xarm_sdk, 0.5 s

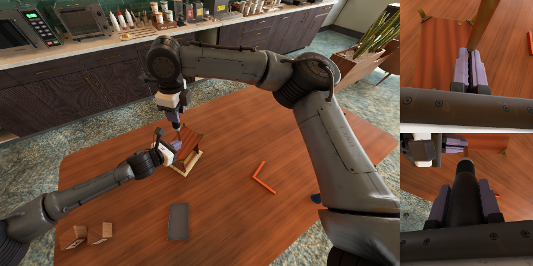R 537 -104 445, 1 1 -100, 73 -69 0, 34. L 536 -84 265, 37 -83 -41, -92 -40 0, 3. Base. Head -27 54. Camera 225 -33 764, 52 -27 -81, -45 -89 0
right.set_servo_cartesian([536.7, -104.3, 445.0, -179.9, -0.6, 46.7])
right.set_gripper_position(308)
left.set_servo_cartesian([536.1, -84.0, 265.1, -179.9, -65.8, -66.4])
left.set_gripper_position(23)
base.move(0.0, 0.0, 0.0)
head.move(-27.0, 53.9)

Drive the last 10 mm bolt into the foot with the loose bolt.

right.set_servo_cartesian([537.1, -104.6, 439.2, -179.9, -0.7, 46.7])
right.set_gripper_position(0)
left.set_servo_cartesian([536.3, -84.1, 265.0, -179.9, -65.8, -66.4])
left.set_gripper_position(49)
base.move(0.1, 0.0, 0.0)
head.move(-27.1, 53.9)
